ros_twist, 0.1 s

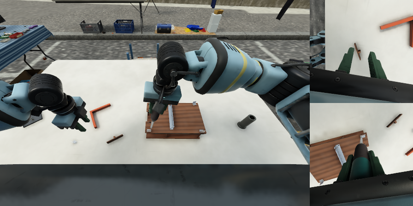R 396 -6 260, 1 16 -99, 0 99 16, 32. L 375 301 183, 0 0 -100, 100 0 0, 33. Base. Camera 155 0 611, 62 0 -78, 0 -100 0

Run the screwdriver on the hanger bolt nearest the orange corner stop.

right_twist: {linear: {x: 0.001, y: 0.000, z: -0.005}, angular: {x: 0.00, y: 0.00, z: 0.00}}
right_gripper: {position: 0.000}
left_twist: {linear: {x: 0.000, y: 0.000, z: 0.000}, angular: {x: 0.00, y: 0.00, z: 0.00}}
left_gripper: {position: 0.033}
cmd_vel: {linear: {x: 0.000, y: 0.000}, angular: {z: 0.00}}
